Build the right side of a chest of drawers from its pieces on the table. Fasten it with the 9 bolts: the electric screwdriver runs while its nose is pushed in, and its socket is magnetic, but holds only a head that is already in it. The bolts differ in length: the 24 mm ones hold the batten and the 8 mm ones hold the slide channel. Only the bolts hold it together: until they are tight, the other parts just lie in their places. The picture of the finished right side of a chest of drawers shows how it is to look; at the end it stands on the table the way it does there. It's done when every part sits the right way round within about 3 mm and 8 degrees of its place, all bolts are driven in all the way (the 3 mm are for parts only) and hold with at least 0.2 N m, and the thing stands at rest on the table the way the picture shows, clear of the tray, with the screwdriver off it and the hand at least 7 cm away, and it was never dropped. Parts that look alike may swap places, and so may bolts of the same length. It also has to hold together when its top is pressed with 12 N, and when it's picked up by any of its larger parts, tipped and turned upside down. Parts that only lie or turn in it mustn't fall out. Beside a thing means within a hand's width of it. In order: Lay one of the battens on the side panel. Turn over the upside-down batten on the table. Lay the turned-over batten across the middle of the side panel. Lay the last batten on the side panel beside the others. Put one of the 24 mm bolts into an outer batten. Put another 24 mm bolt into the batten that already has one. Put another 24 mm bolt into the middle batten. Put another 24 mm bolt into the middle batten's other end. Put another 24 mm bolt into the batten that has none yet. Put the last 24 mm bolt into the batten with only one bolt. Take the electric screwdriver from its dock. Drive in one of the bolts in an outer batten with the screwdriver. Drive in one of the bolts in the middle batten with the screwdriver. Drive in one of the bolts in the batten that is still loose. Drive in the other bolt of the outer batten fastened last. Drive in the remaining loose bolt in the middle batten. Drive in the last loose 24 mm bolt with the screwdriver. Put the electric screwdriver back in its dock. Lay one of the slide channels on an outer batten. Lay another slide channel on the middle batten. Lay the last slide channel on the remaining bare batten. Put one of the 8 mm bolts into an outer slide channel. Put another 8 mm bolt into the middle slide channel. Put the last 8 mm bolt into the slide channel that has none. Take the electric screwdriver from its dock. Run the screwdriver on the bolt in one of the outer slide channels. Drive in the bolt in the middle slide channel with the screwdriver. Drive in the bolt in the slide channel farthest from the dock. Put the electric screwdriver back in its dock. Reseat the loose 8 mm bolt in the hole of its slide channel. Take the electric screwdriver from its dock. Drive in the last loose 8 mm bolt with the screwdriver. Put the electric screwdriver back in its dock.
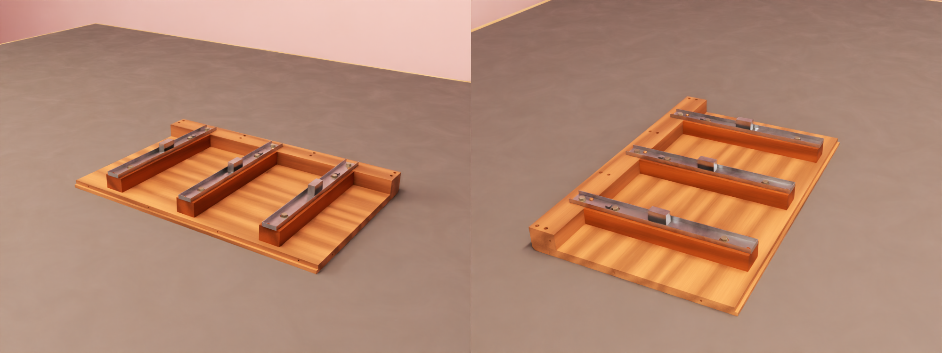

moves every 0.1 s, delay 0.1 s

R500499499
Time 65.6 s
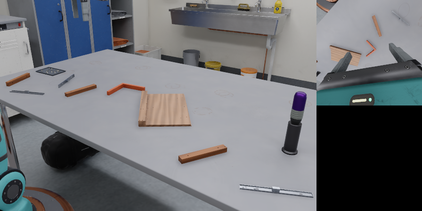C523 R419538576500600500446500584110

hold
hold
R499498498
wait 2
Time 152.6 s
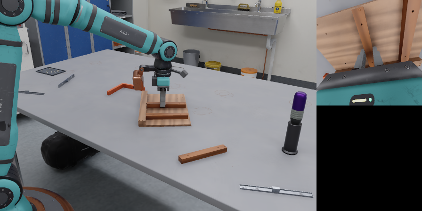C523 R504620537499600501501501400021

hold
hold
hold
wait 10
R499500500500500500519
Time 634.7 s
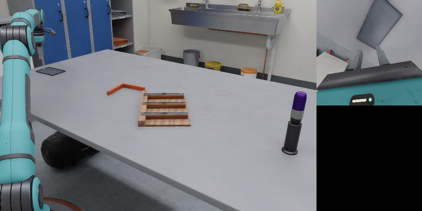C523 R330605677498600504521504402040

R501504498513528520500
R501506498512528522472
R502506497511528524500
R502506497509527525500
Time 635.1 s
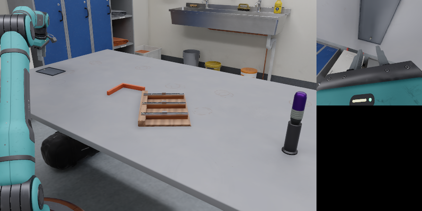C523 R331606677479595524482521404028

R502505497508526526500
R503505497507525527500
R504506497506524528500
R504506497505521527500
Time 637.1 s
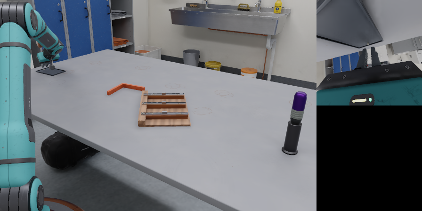C523 R333617675450565557425500434012

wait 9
R500499500
R499501501
R498503502
R497504503
R497503503
R497503503500501501500
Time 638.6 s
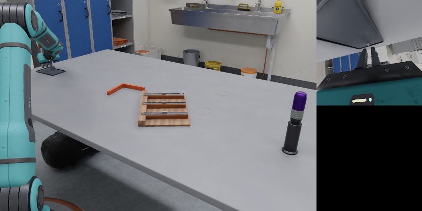C523 R333618676450565557425500434012

R497503502
R497504502
R497504502501500500500
R498503501
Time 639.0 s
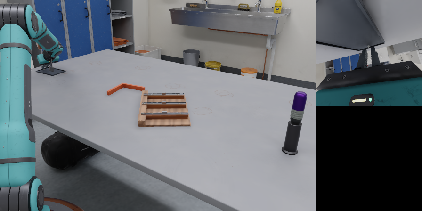C523 R332619677450565558424500435012

R499502500
R500502499
R500502499
hold
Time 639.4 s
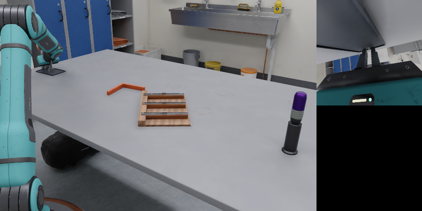C523 R331621678450564558424500435012

hold
R499499499500500500488
hold
hold
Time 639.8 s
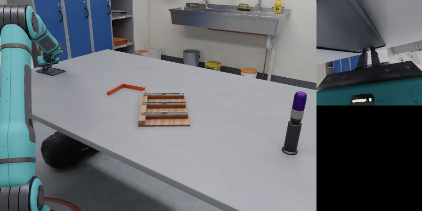C523 R331622678450564558424500434012

R500499499
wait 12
R500498499
R499494499
R500488498
R503478496499501500500
R510472491497503501500
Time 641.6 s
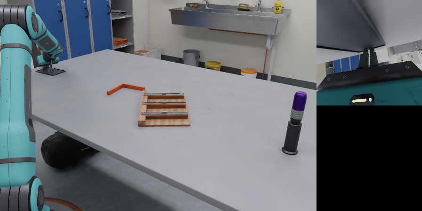C523 R331621678450564558424500435006

R522475482492507503500
R535483473488510505500
R545492467485513506500
R551495464484514506500
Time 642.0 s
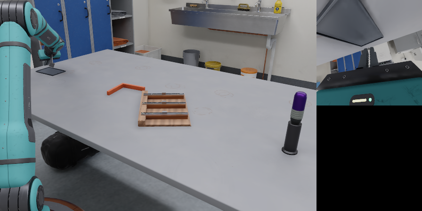C523 R338613673452567556420493440006

R552498462483515505500
R552498461483516505500
R550497460484517505500
R550496460484517505500
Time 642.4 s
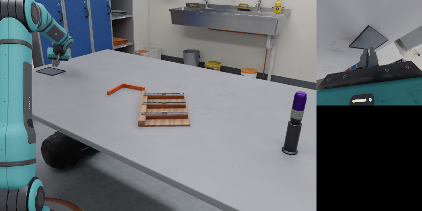C523 R353612662455573551413478455006

R550496460484517504500
R551497461484517504500
R552497461484518503500
R553497461484519503500
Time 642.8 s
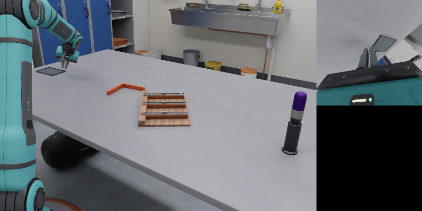C523 R371612649460580546408466479006

R555497461485519503500
R555498460485519502500
R555499459486519502500
R554499460486519501500
